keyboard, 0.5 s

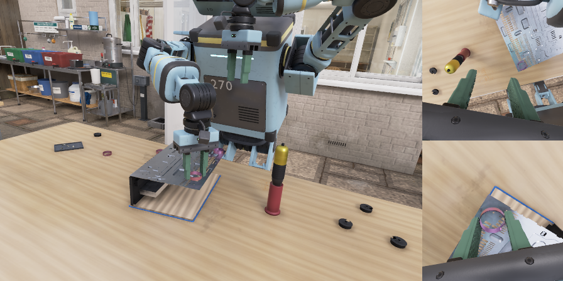R -25 338 655, 0 100 0, -88 0 -47, 36. L 78 89 754, 0 100 -1, -55 0 84, 48. Base. Camera 480, 2 35 94, 100 -5 0

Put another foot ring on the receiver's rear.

R> a2 f11 x10
